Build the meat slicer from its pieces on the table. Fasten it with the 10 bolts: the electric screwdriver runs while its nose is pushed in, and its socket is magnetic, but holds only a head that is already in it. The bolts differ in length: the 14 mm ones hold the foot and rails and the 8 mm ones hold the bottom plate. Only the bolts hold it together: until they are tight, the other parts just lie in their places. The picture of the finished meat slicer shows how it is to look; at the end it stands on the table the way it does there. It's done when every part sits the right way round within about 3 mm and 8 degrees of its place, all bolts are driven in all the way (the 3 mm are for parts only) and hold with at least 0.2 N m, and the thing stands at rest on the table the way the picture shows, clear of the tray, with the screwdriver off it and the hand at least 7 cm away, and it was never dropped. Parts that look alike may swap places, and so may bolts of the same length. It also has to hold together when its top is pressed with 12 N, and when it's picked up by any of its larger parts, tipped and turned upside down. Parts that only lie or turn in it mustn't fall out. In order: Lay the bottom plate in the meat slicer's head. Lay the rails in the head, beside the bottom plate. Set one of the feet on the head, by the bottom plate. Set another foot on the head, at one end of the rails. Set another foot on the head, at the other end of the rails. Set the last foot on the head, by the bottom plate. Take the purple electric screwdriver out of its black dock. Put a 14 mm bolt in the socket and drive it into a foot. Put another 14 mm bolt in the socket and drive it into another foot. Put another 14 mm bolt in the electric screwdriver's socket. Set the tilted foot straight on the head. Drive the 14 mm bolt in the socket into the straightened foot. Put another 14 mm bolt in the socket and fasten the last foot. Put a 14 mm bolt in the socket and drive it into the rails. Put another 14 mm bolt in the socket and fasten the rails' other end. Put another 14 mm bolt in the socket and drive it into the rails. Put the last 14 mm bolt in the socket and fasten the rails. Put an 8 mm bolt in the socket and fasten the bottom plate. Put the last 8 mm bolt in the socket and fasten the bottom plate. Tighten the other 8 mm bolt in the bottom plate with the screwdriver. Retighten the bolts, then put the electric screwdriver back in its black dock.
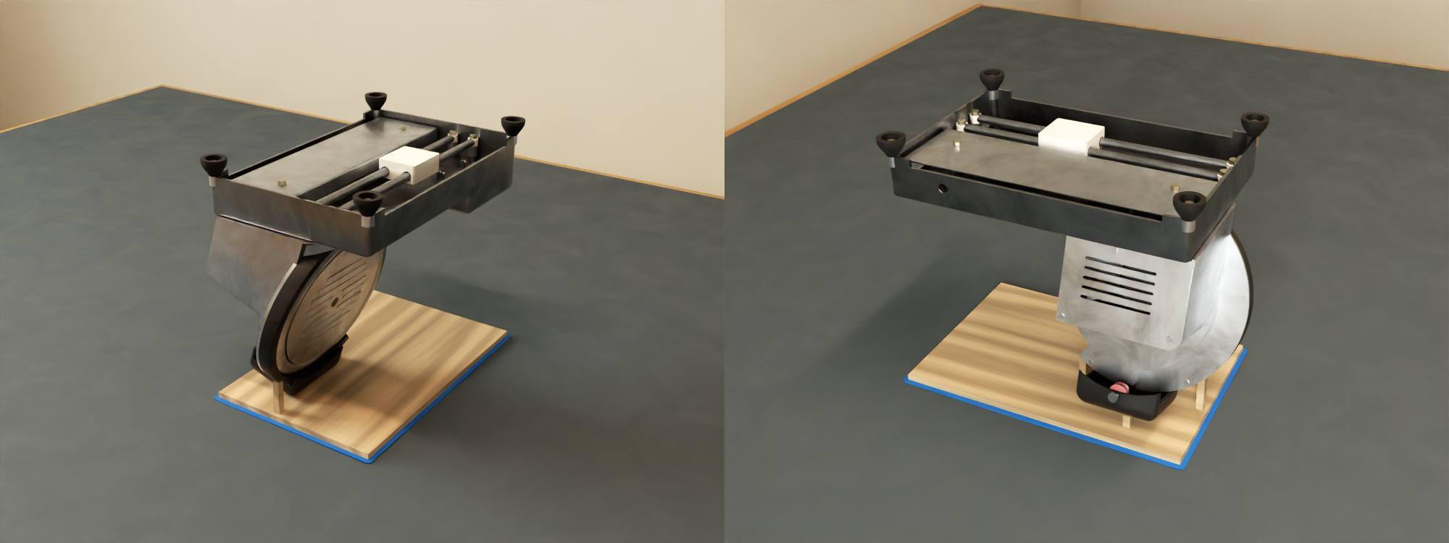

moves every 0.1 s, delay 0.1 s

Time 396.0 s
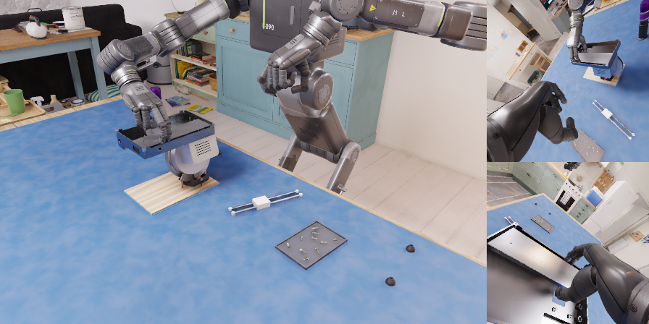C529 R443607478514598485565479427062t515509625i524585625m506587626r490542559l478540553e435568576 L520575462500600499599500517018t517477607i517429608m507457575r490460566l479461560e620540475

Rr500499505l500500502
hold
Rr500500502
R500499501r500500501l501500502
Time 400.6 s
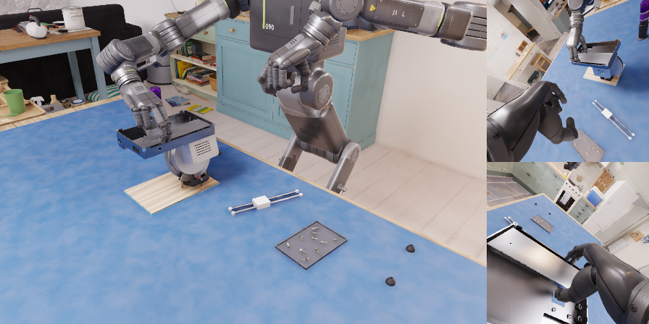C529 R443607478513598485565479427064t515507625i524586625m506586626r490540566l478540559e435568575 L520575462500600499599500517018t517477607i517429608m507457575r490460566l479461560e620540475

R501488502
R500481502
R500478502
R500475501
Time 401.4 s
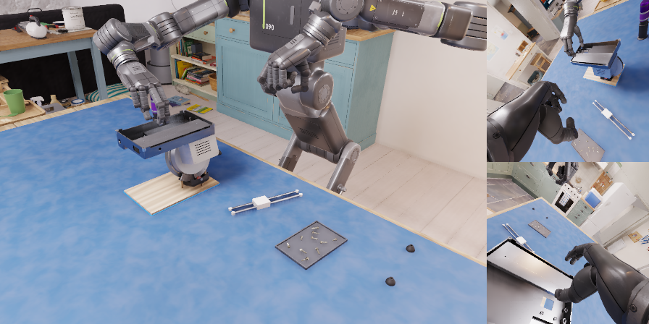C529 R443594478513598485565480427064t515507625i524586625m506586626r490540566l478540559e433563575 L521575462500600499599500517018t517476607i517429608m507457575r490460566l479461560e620540475

hold
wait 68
Lt500502503i499497505
Lt501510512i498487514
Lt501522517i498474516
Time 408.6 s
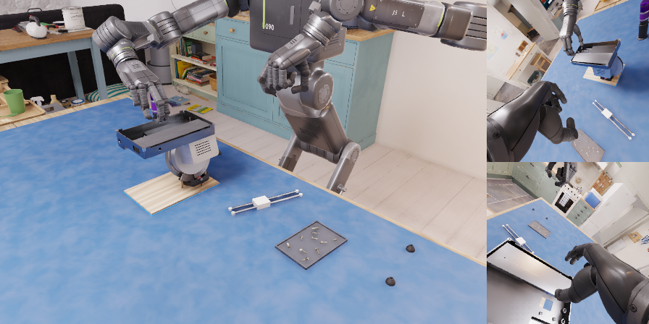C529 R443593478514598485565479427064t515507625i524586625m506586626r490540566l478540559e433562575 L520575462500600499599500517021t517478609i516427611m507457575r490460566l479461560e620540475

Lt499530513i499472510
Lt501524505i501483503
Lt498514499i501492499
hold
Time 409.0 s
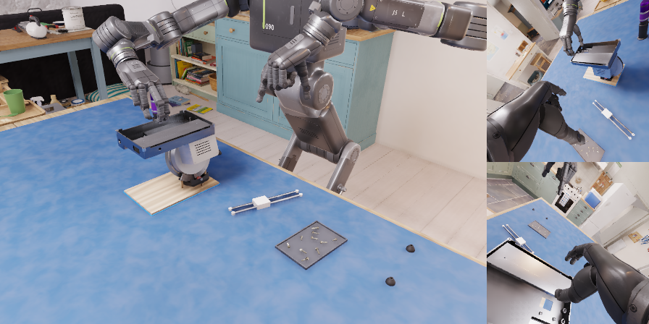C529 R443593478514598485565479427064t515507625i524586625m506586626r490540566l478540559e433562575 L520575462500600499599500517067t517509624i515397625m507457575r490460566l479461560e620540475

hold
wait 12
L499500502t500492501i500503501
L498506502t500486501i500509501
L495514502501500499500t500485501i500511501
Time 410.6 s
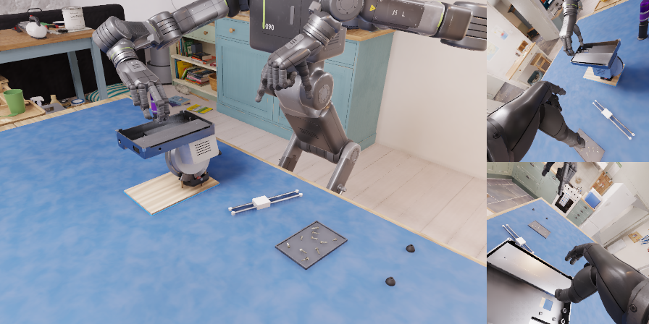C529 R443593478514598485565479427064t515507625i524586625m506586626r490540566l478540559e433562575 L520575462500600499598500517069t516510623i515395624m507457575r490460566l479461560e620540475

L492525503502500497500t500487500i500512500
L490535503503500496500t500494500i500512500
L488545503502500496500t500493500i500506500e485507492
L487551504501499496500i500506500
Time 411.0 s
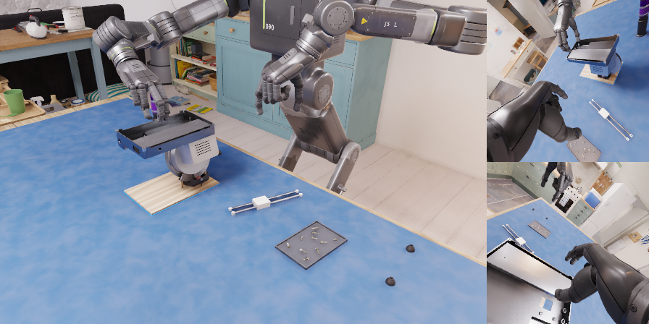C529 R443593478514598485565479427064t515507625i524586625m506586626r490540566l478540559e433562575 L518585463504600501598496517044t516493624i515411625m507457575r490460566l479461560e617542473

L487553506499497497500t500494500i500504500m500500499
L489554507498494499500t500487499i501513500m500500497r500499498l500500498
L490553508497492501500t500479497i501520498r500500497l501500497
L492554510497491503500t499503500i499499500m500500501r500500501l500500501
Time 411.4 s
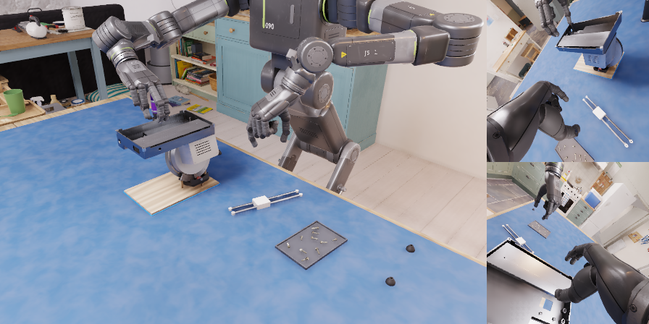C529 R443593478514598485565479427064t515507625i524586625m506586626r490540566l478540559e433562575 L513606464508600502597492521032t516485624i516419625m507457574r490460565l479461559e610547470

L494553513497490504500l500500502e490520498
L496550514497489504500i499488501r500500502l500500502
L498545513498490504500
L499538511499492504500
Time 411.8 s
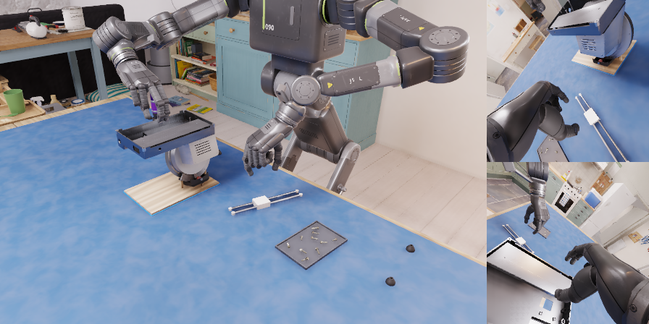C529 R443594478514598485566480427064t515507625i524586625m506586626r490540566l478540559e433563575 L510628468504600499594496534034t515487624i515419625m507457574r490460566l479461560e606555469

L500530507499495503500
L499522505499497502500
L500513502
L500507501500499500500
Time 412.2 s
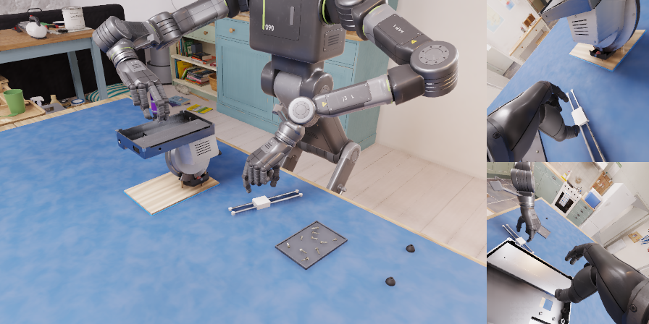C529 R443593478513598485565479427064t515507625i524586625m506586626r490540566l478540559e433562575 L509641471500600499591501542036t515488624i515418626m507457574r490460566l479461560e604563470

hold
L500500501
hold
hold
hold
